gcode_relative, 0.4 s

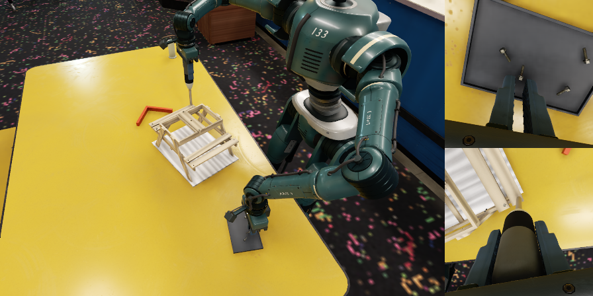R 405 -318 261, 1 0 -100, 8 -100 0, 36. L 394 283 24, 0 0 -100, -13 -99 0, 11. Base. Camera 667 712 885, -26 -66 -70, -93 37 0

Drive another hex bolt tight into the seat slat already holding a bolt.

T1 G91 G1 X-0.5 Y1.0 Z-1.0 A0.0 B0.0 C0.0 S0.0
T2 G91 G1 X-0.3 Y0.5 Z-8.7
